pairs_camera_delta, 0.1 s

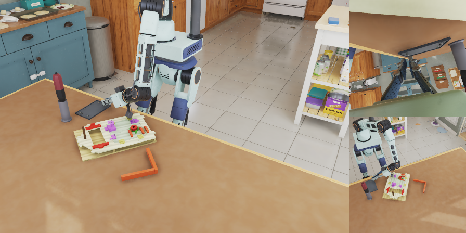R -327 -74 1467, -67 8 74, -65 42 -63, 10. Base. Camera 773, 0 -84 -54

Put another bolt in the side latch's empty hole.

position x=-2 y=+3 z=+3 rotation rx=-0.4 ry=-0.2 rz=+0.3 grip=+1 | base forward=+0 left=+0 turn_left=+0.0
